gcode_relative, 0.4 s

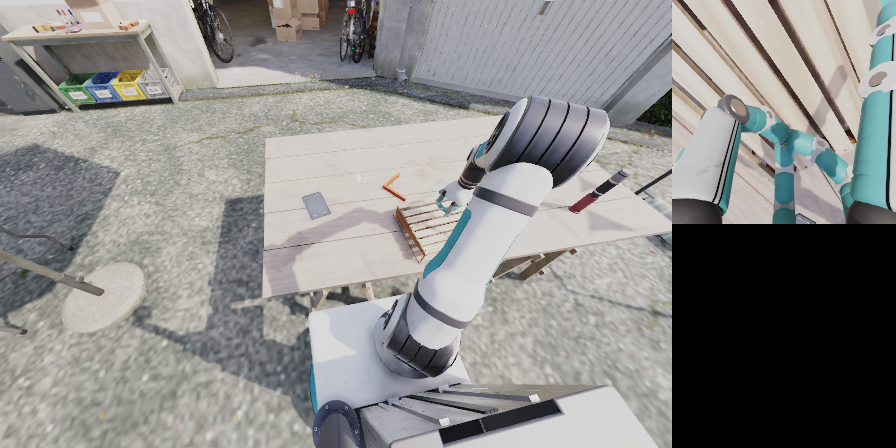R 460 -350 897, 0 1 -100, -12 99 1, 0, tips 0 -8 131, 104 -34 137, 6 6 132, -5 7 132, -97 -32 141. Base. Head -11 55. Camera 13 172 1573, 57 -11 -82, -18 -98 0

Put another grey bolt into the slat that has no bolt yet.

G91 G1 X-35.4 Y-83.2 Z-1.0 A-0.1 B0.1 C-1.1 S0.3
